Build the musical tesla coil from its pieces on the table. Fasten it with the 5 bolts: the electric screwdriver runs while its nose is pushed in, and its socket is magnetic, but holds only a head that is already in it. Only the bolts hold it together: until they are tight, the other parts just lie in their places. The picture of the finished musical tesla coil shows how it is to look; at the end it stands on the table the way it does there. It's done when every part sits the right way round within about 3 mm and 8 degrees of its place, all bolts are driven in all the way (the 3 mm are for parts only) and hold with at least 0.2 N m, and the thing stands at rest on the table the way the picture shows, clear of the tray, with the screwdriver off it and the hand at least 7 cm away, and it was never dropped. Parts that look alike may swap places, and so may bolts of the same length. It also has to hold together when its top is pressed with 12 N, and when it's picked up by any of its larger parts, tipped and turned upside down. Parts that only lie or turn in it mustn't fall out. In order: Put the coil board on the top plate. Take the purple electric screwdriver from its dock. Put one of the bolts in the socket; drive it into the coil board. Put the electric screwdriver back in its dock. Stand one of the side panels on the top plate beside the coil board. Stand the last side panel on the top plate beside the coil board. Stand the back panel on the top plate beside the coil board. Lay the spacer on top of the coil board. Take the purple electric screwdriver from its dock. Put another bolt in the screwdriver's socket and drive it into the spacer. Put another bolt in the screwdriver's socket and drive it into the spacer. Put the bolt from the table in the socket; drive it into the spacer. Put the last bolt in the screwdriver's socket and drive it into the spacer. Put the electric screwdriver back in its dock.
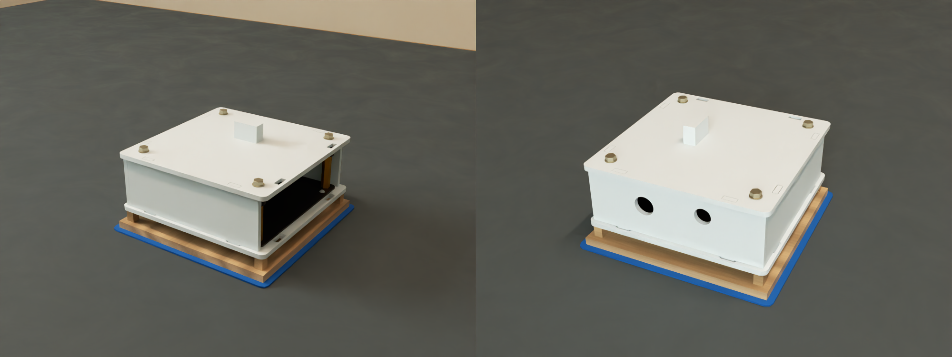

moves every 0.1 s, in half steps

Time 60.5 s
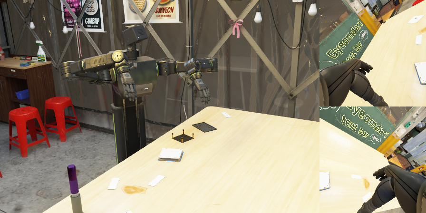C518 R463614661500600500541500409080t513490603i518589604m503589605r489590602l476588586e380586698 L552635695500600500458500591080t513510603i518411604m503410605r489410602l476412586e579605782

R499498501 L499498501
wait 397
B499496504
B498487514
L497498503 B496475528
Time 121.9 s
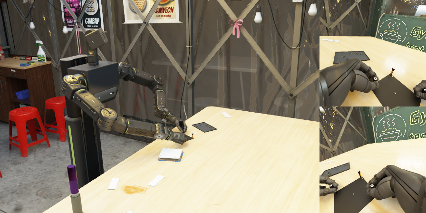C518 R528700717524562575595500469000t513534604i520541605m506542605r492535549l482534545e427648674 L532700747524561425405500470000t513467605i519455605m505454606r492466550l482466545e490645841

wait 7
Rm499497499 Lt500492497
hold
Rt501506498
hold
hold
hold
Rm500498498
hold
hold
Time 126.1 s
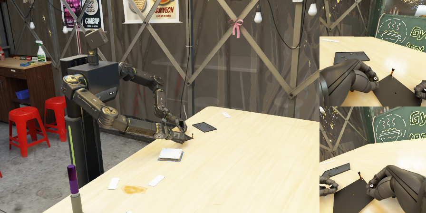C518 R528699717524562575595500469000t512533604i520540604m505542605r492535549l482534545e428645673 L532699747524562425405500470000t513467605i520455605m505454606r492466550l482466545e490644841

R497446494500502500500 L500446494500502500500e511472506
R495434486500504500500m500498499 L502434484500504500500
R490440466500512500500 L507438463500512500500
R485452443500518500500 L510450441500520500500
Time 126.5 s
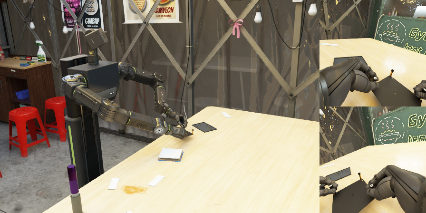C518 R528690716526562574594500467000t512533604i520540604m505541605r492535549l482534545e431632668 L532690745522562424404500472000t513467605i520455605m505454605r492466550l482466545e492640842

R481466422501526501500e509390478 L517468418499528499500
R479476407501532501500 L522480403499532499500
R481484400500534500500e494430481 L523486396499534499500
R481488397499536501500e488448481 L522488395500534500500
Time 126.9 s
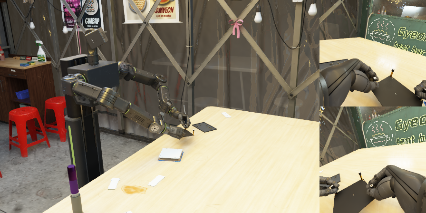C518 R526686703537561570588500453000t512534604i520540604m505541605r492535549l482534545e432615665 L535686731510561422401500487000t513467605i520455605m505454605r492466550l482466545e496641834

R481490400499536501500 L522486395500536500500
R479488404499536501500 L521484393500536500500
R468492413499538501500 L511486394500538500500
R455492416497538500500 L499486397499538499500
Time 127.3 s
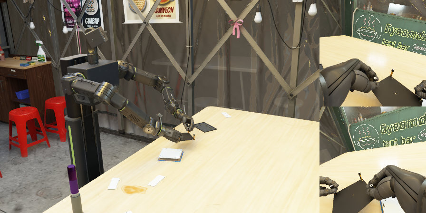C518 R523684687550562561577501436000t512533604i520540605m505541605r492535549l482534545e430608662 L538685714494562421400499507000t513467605i520455605m505454605r492466550l482466545e501641821

R436494426499540501500e475460479 L481490403499540499500
R420498435499542501500e463470466 L462492410499542499500e531476427
R407498445500544500500e453480459 L451496412500544500500
R401498447500544500500e449486457 L445496412501544499500
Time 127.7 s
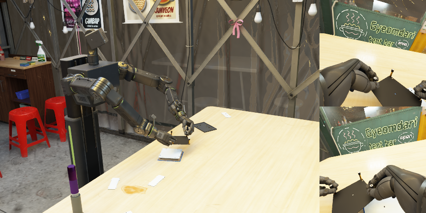C518 R513684676562562548561500421000t512533604i520540605m505541605r492535549l482534545e425602658 L533684699476561424404500530000t513467605i520455605m505454605r492466550l482466545e505638810

R404498450500542500500e449494460 L443498416501542499500
R411500455499540501500 L446500422501540499500
R429500465499532501500e461502470 L457498436500532500500
R447500476499522501500 L468496454500524500500
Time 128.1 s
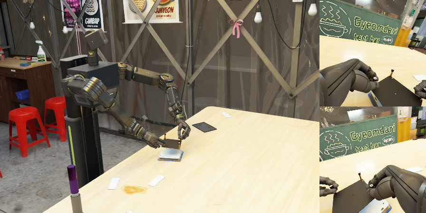C518 R499684668571562533542500409000t513533604i520540605m505541605r492535549l482534545e418601652 L524684686460561432413500550000t513467605i520455605m505454605r492466550l482466545e508631797

R465500486500514500500 L480498472
Ri499496499
hold
hold
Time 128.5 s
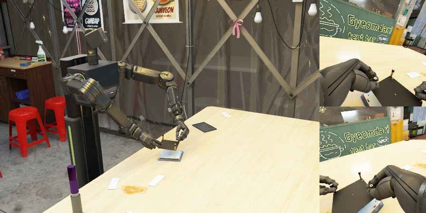C518 R495684666573562528536500407000t513533604i520540605m505541605r492535549l482534545e415601650 L521684682456561434416500555000t513467605i520455605m505454605r492466550l482466545e508628792

hold
Lt500492497m500504498
hold
hold
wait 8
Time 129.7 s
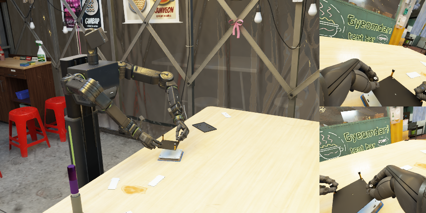C518 R495684666573562528536500407000t513533604i520540605m505541605r492535549l482534545e415601650 L521684682456561434416500555000t513467605i520455605m506454605r492466550l482466545e508628792

R501504499497498497500 L500506503497498497500t499493498
R506512497496496496500 L503514503496498496500
R509526495492494494500 L506528503492496494500
R512536492490492493500 L506540503490494493500
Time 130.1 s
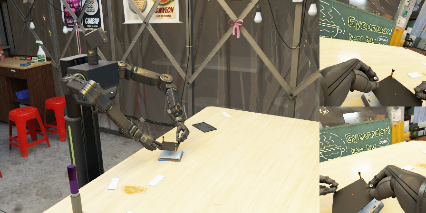C518 R496687666574561528538497407000t513533604i520540605m505541605r492535549l482534545e416603651 L522686682459560432416503554000t513467605i520455605m506454605r492466550l482466545e507632792

R510540493489494491500 L506544503490494493500
R507538496492494494500 L504542504492494494500
R501530499 L503532503
R500520500 L500520503
